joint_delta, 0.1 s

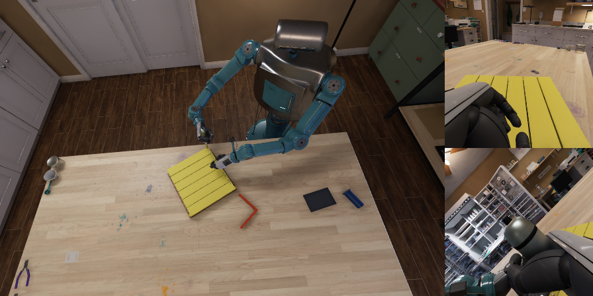R joints 46 31 -27 80 116 -50 19, 595 -109 205, -21 98 -4, 98 20 -6, 0, tips 35 64 102, 20 38 68, 5 37 67. L joints 62 2 -44 63 43 -49 48, 661 -71 95, -4 -68 -73, -100 4 2, 3, tips 18 -34 107, 18 -60 108, 7 -44 74. Torso joints 235. Base. Camera 955 301 1157, -32 -32 -89, -62 78 -6

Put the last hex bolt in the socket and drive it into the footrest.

R495495503491505497491500t500502500i501507490m500509490 L501499500498501500499499t500500500i500500500m500500500
